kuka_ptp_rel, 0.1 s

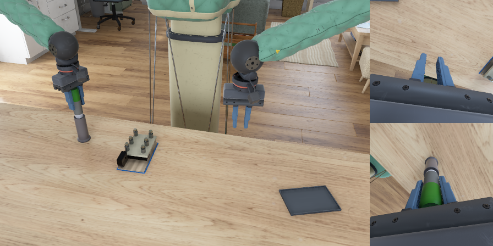R joints 75 60 -108 124 -115 69 0, 556 -269 151, 0 0 -100, 94 -34 0, 32. L joints 83 61 -113 122 70 -68 -105, 588 294 181, 0 0 -100, 15 -99 0, 22. Torso joints 854. Base. Camera 1413 334 721, -81 -21 -55, -24 97 0

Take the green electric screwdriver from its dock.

R: PTP_REL {A1 0.45, A2 0.19, A3 0.30, A4 0.40, A5 0.70, A6 0.65, A7 -0.11}
R: GRIP(0.0)
